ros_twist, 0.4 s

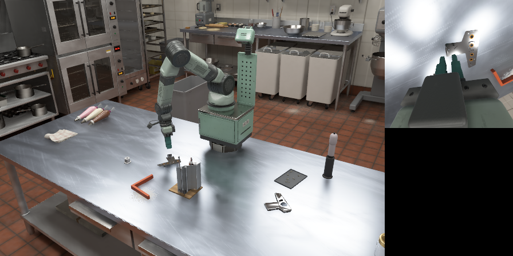R 293 -193 75, 4 11 -99, 62 78 11, 16. Camera 1507 891 947, -72 -54 -43, -59 81 -4

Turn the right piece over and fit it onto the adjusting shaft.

twist: {linear: {x: -0.009, y: -0.005, z: -0.011}, angular: {x: 0.00, y: -0.01, z: -0.12}}
gripper: {position: 0.016}
